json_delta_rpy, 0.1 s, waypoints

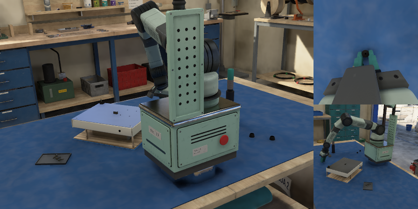R 541 -250 17, 16 -30 -94, -89 -46 0, 20. Camera -847 588 608, 82 -46 -34, -50 -86 -5

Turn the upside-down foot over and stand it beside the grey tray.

{"arm": {"position": {"x": -0.9, "y": 1.9, "z": 22.0}, "rotation": {"roll": 0.0, "pitch": 0.0, "yaw": -0.5}, "grip": 0.16}}
